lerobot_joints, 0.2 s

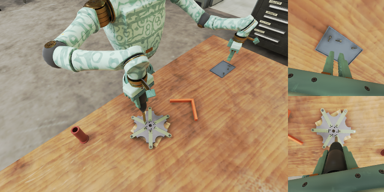R joints 97 60 -85 102 124 -111 72, 499 -329 214, 4 1 -100, 10 -100 0, 35. L joints 44 33 -17 84 100 -142 -91, 526 347 80, -1 -8 -100, 34 -94 7, 12. Torso joints 293. Base. Camera 806 -522 712, -51 34 -79, 63 77 -7
{"right_j1.pos": 96.8, "right_j2.pos": 60.3, "right_j3.pos": -85.2, "right_j4.pos": 101.9, "right_j5.pos": 124.4, "right_j6.pos": -111.2, "right_j7.pos": 72.0, "right_grip.pos": 32, "left_j1.pos": 44.0, "left_j2.pos": 32.7, "left_j3.pos": -17.1, "left_j4.pos": 84.4, "left_j5.pos": 99.5, "left_j6.pos": -142.0, "left_j7.pos": -91.0, "left_grip.pos": 11, "t1.pos": 293.5, "forward.pos": 0.0, "left.pos": 0.0, "turn_left.pos": 0.0}

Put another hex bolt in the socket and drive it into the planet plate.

{"right_j1.pos": 96.9, "right_j2.pos": 60.4, "right_j3.pos": -85.2, "right_j4.pos": 102.0, "right_j5.pos": 124.5, "right_j6.pos": -111.3, "right_j7.pos": 72.1, "right_grip.pos": 23, "left_j1.pos": 42.5, "left_j2.pos": 31.6, "left_j3.pos": -15.1, "left_j4.pos": 82.3, "left_j5.pos": 91.0, "left_j6.pos": -138.9, "left_j7.pos": -108.5, "left_grip.pos": 11, "t1.pos": 293.6, "forward.pos": 0.0, "left.pos": 0.0, "turn_left.pos": 0.0}
